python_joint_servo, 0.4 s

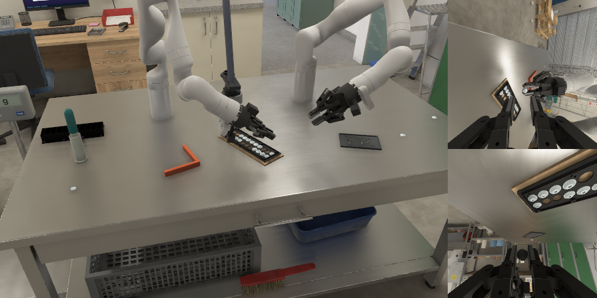R joints 4 46 -10 105 -77 46 -39, 521 3 125, 5 80 -59, -100 7 0, 18. L joints -32 52 -37 92 -38 55 30, 563 157 188, 1 -85 -52, 1 -52 85, 26. Camera 1579 -364 778, -82 17 -54, 21 98 -2
right.servo_j([0.068, 0.803, -0.178, 1.834, -1.348, 0.797, -0.675])
right.gripper.move(0.018)
left.servo_j([-0.557, 0.902, -0.644, 1.607, -0.660, 0.963, 0.528])
left.gripper.move(0.026)

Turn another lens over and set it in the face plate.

right.servo_j([0.049, 0.988, -0.318, 1.744, -1.509, 0.904, -0.462])
right.gripper.move(0.014)
left.servo_j([-0.652, 1.014, -0.697, 1.733, -0.703, 0.909, 0.714])
